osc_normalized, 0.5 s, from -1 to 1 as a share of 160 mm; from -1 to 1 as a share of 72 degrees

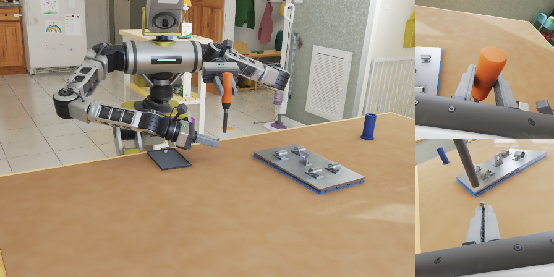R 524 46 814, 28 92 -28, 95 -30 -4, 3. L 538 73 982, 92 -10 -39, -11 -99 0, 30. Base. Camera 1709 -436 1285, -88 34 -34, 34 94 4

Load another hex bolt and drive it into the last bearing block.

[0.026, 0.108, 0.070, 0.079, -0.047, 0.002, 0.99, 0.000, 0.000, 0.000, 0.000, 0.000, 0.000, 0.64, 0.000, 0.000, 0.000]
